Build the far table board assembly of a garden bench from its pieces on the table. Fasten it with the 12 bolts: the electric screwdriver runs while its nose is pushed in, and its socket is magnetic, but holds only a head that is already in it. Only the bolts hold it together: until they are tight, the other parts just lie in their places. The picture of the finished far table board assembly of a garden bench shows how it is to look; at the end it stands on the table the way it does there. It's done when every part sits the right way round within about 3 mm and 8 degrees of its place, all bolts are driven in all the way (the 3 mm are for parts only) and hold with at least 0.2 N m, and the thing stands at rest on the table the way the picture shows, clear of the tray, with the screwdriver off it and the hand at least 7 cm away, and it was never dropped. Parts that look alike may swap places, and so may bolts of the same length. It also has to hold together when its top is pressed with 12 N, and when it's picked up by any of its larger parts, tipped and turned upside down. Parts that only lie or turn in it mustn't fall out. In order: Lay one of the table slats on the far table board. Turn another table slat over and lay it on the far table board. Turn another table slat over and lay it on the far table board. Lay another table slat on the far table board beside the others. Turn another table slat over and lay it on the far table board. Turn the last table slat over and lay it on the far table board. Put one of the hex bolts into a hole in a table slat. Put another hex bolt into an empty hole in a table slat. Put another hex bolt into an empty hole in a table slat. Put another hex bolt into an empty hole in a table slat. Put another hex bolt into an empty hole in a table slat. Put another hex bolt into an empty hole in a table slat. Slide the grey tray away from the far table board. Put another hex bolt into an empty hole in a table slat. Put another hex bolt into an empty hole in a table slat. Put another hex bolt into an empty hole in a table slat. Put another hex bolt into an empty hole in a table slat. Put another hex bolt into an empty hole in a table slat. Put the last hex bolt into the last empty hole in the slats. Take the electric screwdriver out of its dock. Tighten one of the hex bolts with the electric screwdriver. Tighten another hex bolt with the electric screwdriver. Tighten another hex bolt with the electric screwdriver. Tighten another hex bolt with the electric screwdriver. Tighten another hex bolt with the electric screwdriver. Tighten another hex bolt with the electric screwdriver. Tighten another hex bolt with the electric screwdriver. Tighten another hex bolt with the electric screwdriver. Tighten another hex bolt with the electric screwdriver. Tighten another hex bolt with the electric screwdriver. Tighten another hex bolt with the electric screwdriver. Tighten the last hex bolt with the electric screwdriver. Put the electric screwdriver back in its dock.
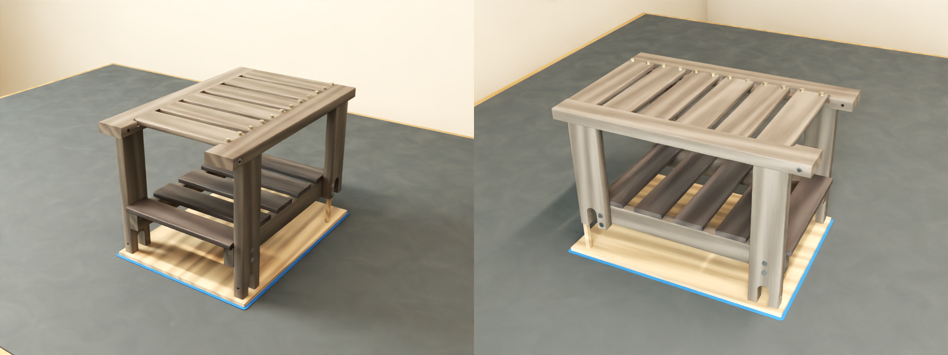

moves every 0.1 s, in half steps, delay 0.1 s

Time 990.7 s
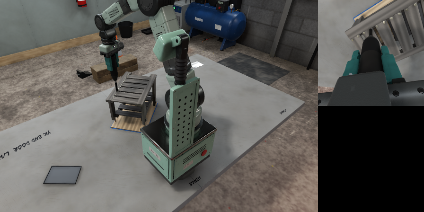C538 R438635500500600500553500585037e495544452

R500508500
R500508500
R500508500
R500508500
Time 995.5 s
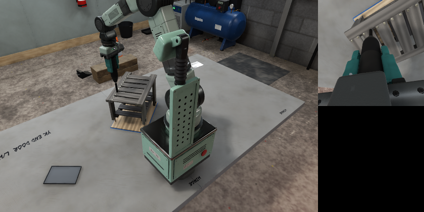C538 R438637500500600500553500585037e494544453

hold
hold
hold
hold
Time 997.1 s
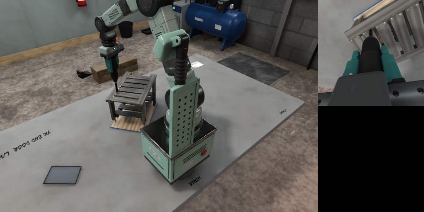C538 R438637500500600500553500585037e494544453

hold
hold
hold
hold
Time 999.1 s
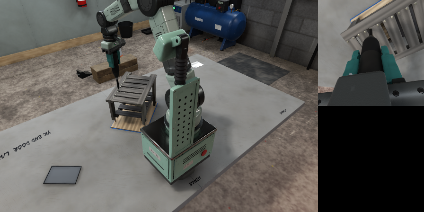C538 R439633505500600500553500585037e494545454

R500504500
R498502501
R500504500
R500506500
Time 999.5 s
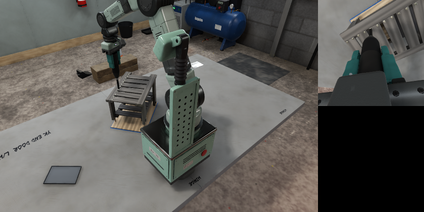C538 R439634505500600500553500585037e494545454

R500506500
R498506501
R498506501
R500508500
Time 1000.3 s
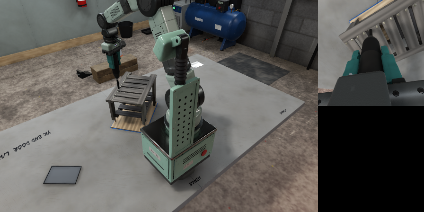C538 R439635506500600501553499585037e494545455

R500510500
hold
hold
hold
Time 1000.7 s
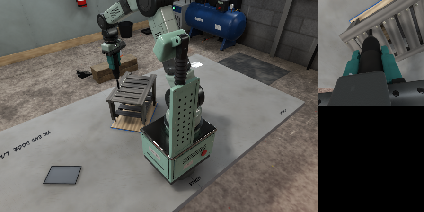C538 R439635506500600500553500585037e494545455

hold
hold
R500508500
hold
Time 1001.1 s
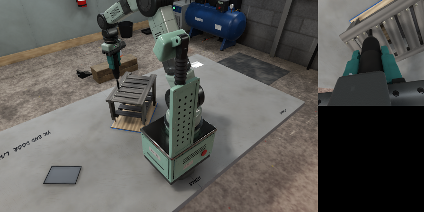C538 R439635506500600500553500585037e494545455

hold
hold
R502508499
hold
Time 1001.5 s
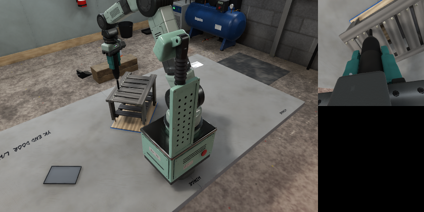C538 R439636506500600500553500585037e494545455

hold
hold
R500508500
hold
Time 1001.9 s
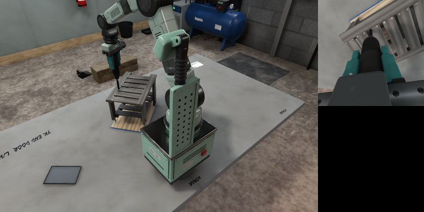C538 R439636506500600500553500585037e494545455

hold
hold
hold
hold
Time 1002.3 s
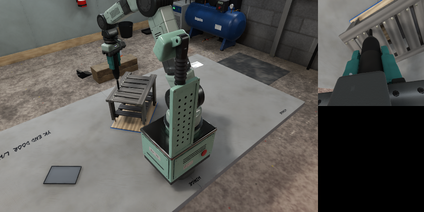C538 R439636506500600500553500585037e494545455

hold
R502508499
hold
R500508500
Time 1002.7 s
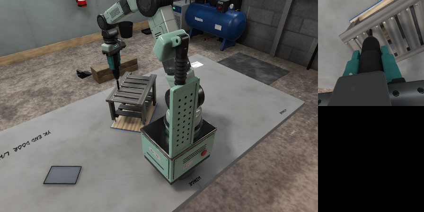C538 R439636506500600500553500585037e494545455

R500508500
hold
hold
hold
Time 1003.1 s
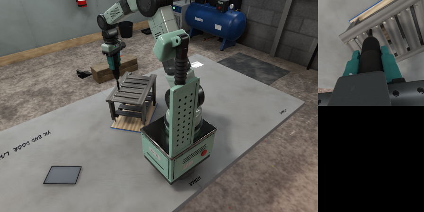C538 R439636506500600500553500585037e494545455

hold
hold
R500508500
hold
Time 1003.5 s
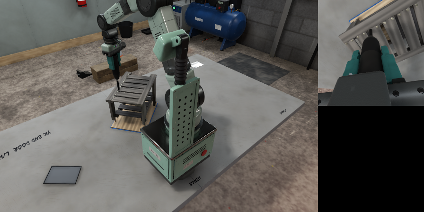C538 R439636506500600500553500585037e494545455

hold
R502508499
hold
hold
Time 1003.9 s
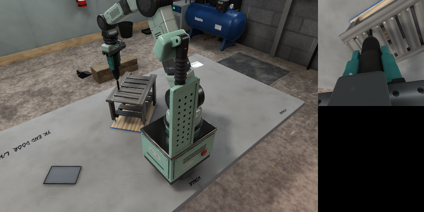C538 R439636506500600500553500585037e493545455

R500508500
hold
hold
hold
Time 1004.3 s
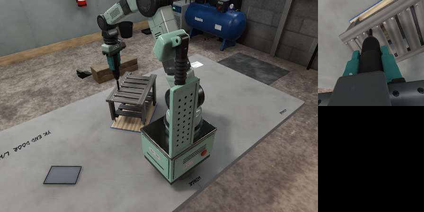C538 R439637506500600500553500585037e493545455

hold
hold
R500508500
hold
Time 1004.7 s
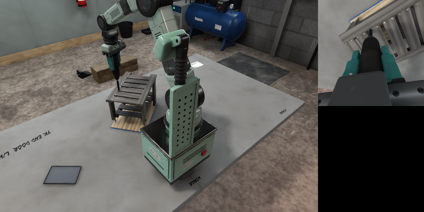C538 R439637506500600500553500585037e493545455

hold
hold
hold
hold
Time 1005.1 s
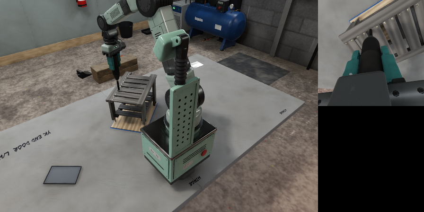C538 R439637506500600500553500585037e493546455

hold
hold
hold
hold
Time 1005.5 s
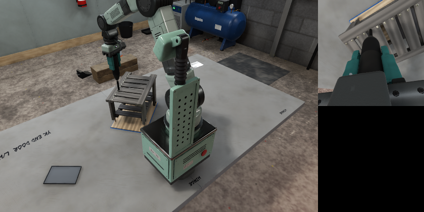C538 R439637506500600500553500585037e493546455

hold
hold
hold
hold
hold
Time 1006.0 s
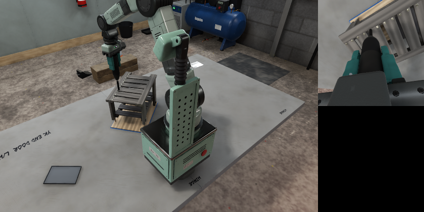C538 R439637506500600500553500585037e493546455

hold
hold
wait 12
R502498499
R502486499
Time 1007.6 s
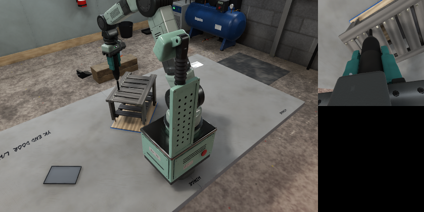C538 R439637506500600500553500585037e493546455

R501478502
R502472506
R502476516
R505486526
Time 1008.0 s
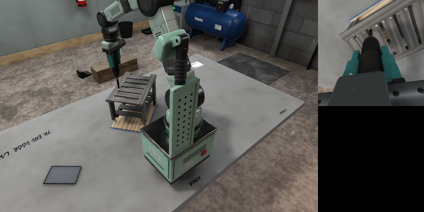C538 R439632507500600500553500585037e494545455

R504498528
R503504520
R500504510
R500504503
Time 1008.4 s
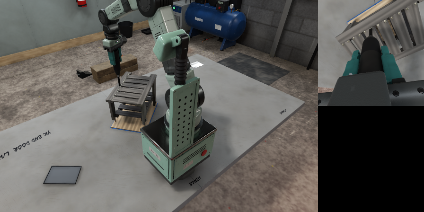C538 R440633511500600500553500585037e494546457

R500504500
R500504500
R500502500
R500502500
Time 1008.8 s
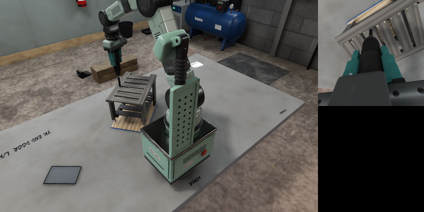C538 R440634512500600500553500585037e493546458

R502504499
R500504500
R500502500
hold
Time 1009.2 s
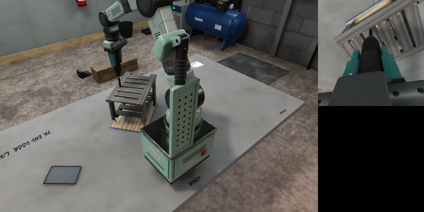C538 R440634512501600500553499585037e493546458

R501504502
R500506500
R500506500
R500508500
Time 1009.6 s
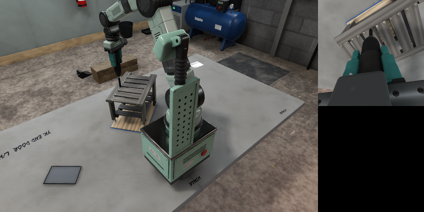C538 R440635512500600500553500585037e493547458

R500508500
R500508500
R500508500
hold
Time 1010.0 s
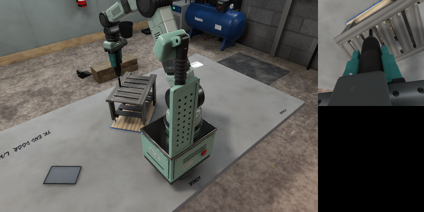C538 R440635512500600500553500585037e493547458

hold
hold
hold
hold
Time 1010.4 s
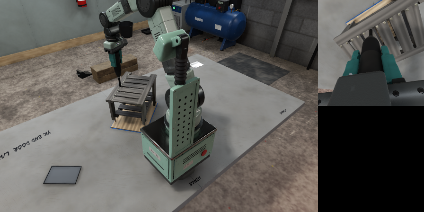C538 R440635512500600500553500585037e493547458

R500508500
hold
hold
hold
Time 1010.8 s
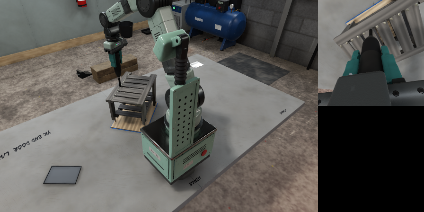C538 R440636512500600500553500585037e493547458

hold
R500508500
hold
hold
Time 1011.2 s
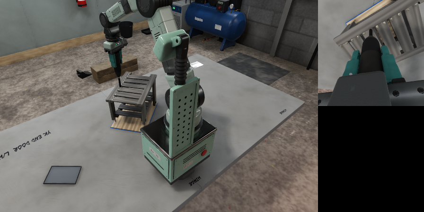C538 R440636512500600500553500585037e493547458

hold
hold
hold
hold
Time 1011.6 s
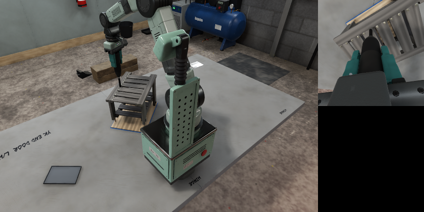C538 R440636512500600500553500585037e493547458

R500508500
hold
hold
hold
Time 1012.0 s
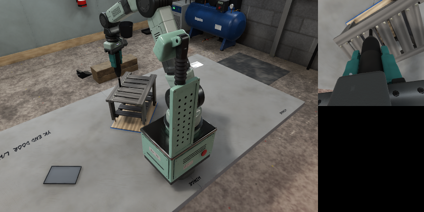C538 R440636512500600500553500585037e493547458

hold
R500508500
hold
hold
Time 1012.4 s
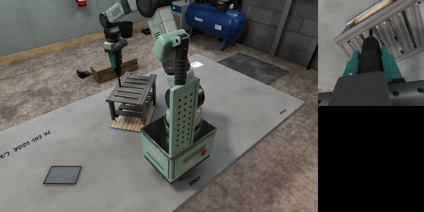C538 R440636512500600500553500585037e493547458

hold
hold
hold
R500508500
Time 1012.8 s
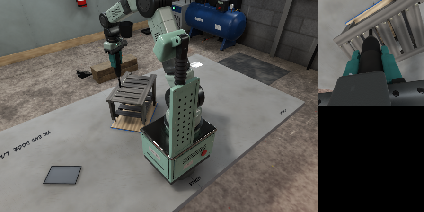C538 R440636512500600500553500585037e493547458

hold
hold
hold
hold
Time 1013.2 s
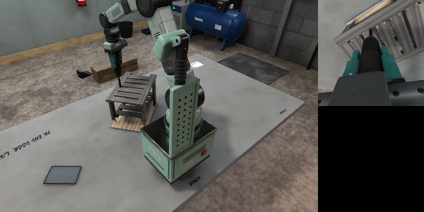C538 R440636512500600500553500585037e493547458

R500508500
hold
hold
hold
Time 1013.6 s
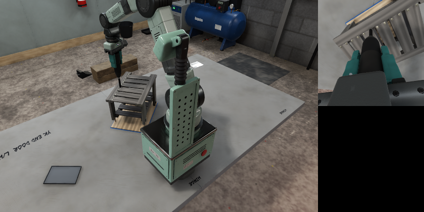C538 R440636512500600500553500585037e493547459

hold
hold
R500508500
hold
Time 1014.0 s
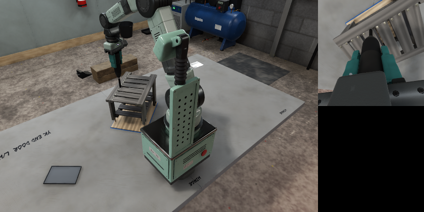C538 R440637512500600500553500585037e493547459

hold
hold
hold
hold
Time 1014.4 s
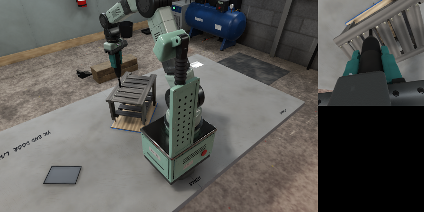C538 R440637512500600500553500585037e493547459

hold
hold
hold
hold
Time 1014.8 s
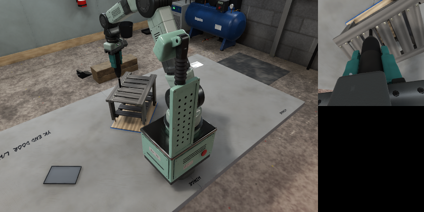C538 R440637512501600500552500585037e493547459

hold
hold
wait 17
R500504500
R500494500
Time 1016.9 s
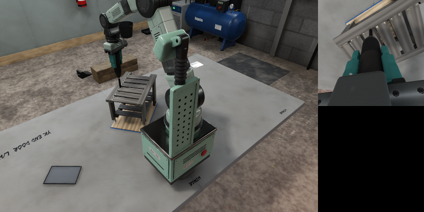C538 R440637512500600500553500585037e493547459

R500482500
R501476502
R503472508
R505480519
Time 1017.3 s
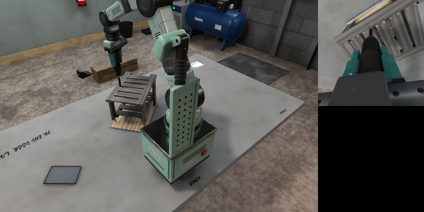C538 R440633512500600500553500585037e493546458

R506490528
R506500524
R503502518
R501504507
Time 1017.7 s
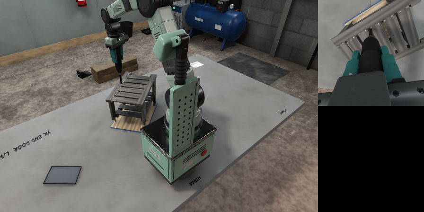C538 R441632517500600500553500585037e493547460

R501504502
R500504500
R500504500
R500504500
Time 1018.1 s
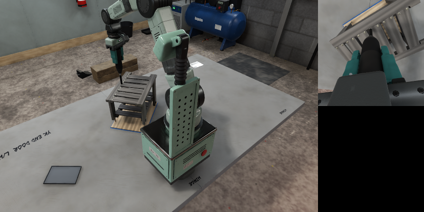C538 R442634517500600500553500585037e493548461

hold
R500504500
hold
R501506502
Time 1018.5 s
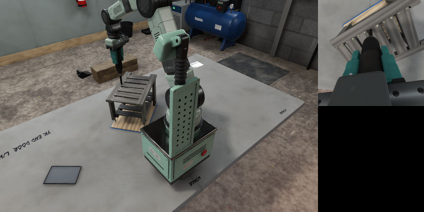C538 R442634517500600500553500585037e493548461

R501506502
R501508502
hold
R501508502
